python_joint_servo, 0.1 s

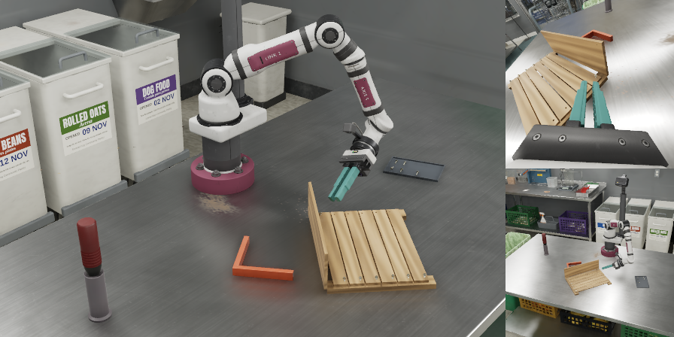R joints -40 61 96 -78 92 -23, 341 49 51, 11 -89 -44, -93 6 -35, 10. Camera 1293 -1259 952, -61 65 -45, 74 67 -3
arm.servo_j([-0.706, 1.073, 1.684, -1.364, 1.599, -0.397])
arm.gripper.move(0.010)

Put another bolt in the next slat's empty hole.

arm.servo_j([-0.709, 1.062, 1.639, -1.322, 1.595, -0.276])
